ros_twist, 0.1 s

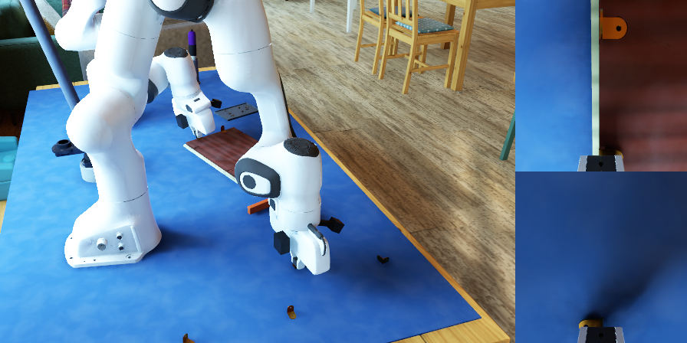R 403 -587 21, 0 0 -100, 15 -99 0, 0. L 320 114 37, 17 6 -98, 34 -94 0, 0. Camera 60 -1442 758, 25 84 -49, 96 -29 -2

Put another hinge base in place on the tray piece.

right_twist: {linear: {x: 0.000, y: 0.000, z: 0.000}, angular: {x: 0.00, y: 0.00, z: 0.00}}
right_gripper: {position: 0.000}
left_twist: {linear: {x: 0.002, y: -0.002, z: -0.013}, angular: {x: 0.00, y: 0.00, z: 0.00}}
left_gripper: {position: 0.000}
